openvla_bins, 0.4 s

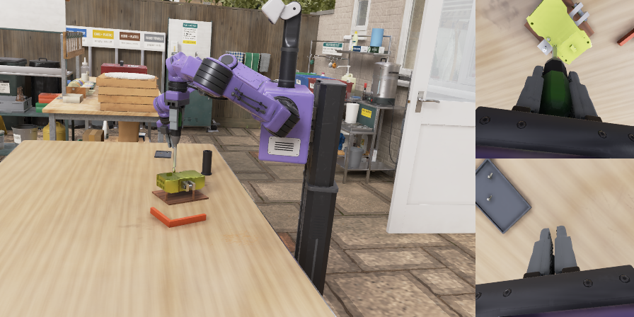R -298 -64 2033, 9 83 55, 91 16 -39, 9. L -217 -118 1581, -8 97 25, -32 21 -92, 32. Base. Camera 1320, 7 -96 -25

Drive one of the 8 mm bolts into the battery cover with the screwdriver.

123 124 150 102 32 106 25 128 128 128 128 128 128 71 128 128 128
